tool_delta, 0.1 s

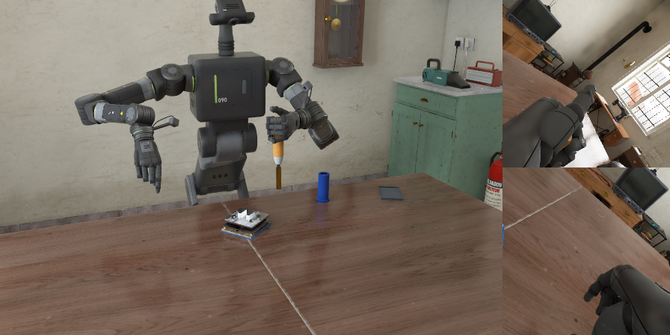R -299 519 1337, 1 100 0, 33 0 -94, 30, tips 16 16 124, 15 78 125, 6 44 74, -10 40 66, -22 39 59. L 13 342 1391, -100 2 -9, -9 -1 100, 0, tips 64 -96 80, 21 -34 70, 5 -30 63, -11 -31 66, -29 -49 77. Base. Camera 671, -1 33 94, 100 2 0

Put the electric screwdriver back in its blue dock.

R500500500500500500501t500500500i500500500m500500500r500500499l500500500 L508534458499499500500t500500500i500497494m500496496r500498496l500500499 B500500500
